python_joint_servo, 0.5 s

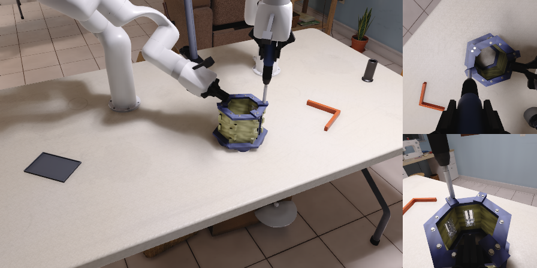R joints 93 -33 -64 166 -171 40 151, 378 -67 916, 73 58 -35, 59 -80 -11, 0. L joints 20 4 16 95 -1 81 -7, 467 42 1089, -1 1 -100, -68 -73 0, 34. Camera 1307 -566 1572, -72 33 -62, 42 91 0
right.servo_j([1.615, -0.579, -1.109, 2.903, -2.989, 0.693, 2.631])
right.gripper.move(0.000)
left.servo_j([0.357, 0.074, 0.272, 1.666, -0.022, 1.407, -0.118])
left.gripper.move(0.034)

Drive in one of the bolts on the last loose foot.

right.servo_j([1.625, -0.566, -1.123, 2.905, -2.987, 0.685, 2.639])
left.servo_j([0.356, 0.071, 0.272, 1.690, -0.020, 1.384, -0.120])
left.gripper.move(0.000)
